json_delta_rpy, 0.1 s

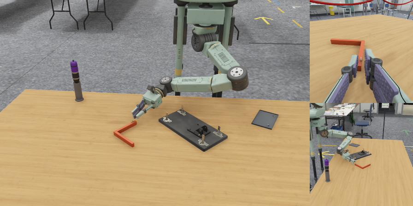R 668 -322 47, 79 -54 -28, -56 -83 0, 13. Base. Camera 1839 -107 788, -86 -9 -50, -10 99 -1

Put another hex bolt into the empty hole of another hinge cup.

{"arm": {"position": {"x": 0.5, "y": -0.9, "z": -2.0}}}
